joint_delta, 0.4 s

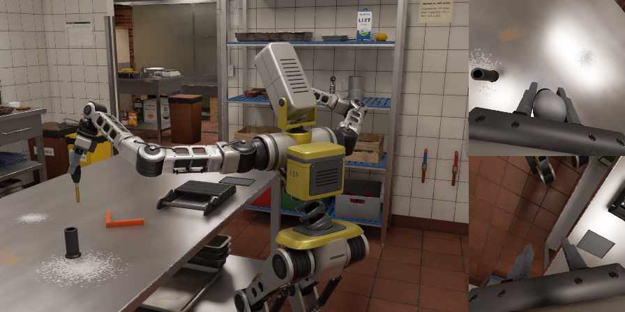R joints 110 53 -79 111 -68 110 -105, 369 -215 237, 0 0 -100, 20 98 0, 50. L joints 109 86 -81 69 -120 101 -131, 349 704 226, 11 41 -91, 97 -26 0, 34. Torso joints 279. Base. Camera -1278 988 653, 85 -47 -24, -49 -87 -1

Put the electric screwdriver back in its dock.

R501518502510502504503500 L493479500492505497506490 B500500623
